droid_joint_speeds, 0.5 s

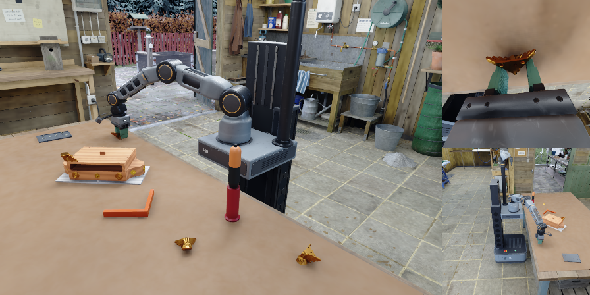R joints 65 66 57 -1 58 -65, 314 -542 19, -2 1 -100, 3 -100 -1, 35. Torso joints 458. Base. Camera 922 816 549, -64 -66 -39, -73 69 3

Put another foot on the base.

[0.00, 0.02, -0.01, 0.00, -0.01, 0.00, 0.63, 0.000, 0.000, 0.000, 0.000]
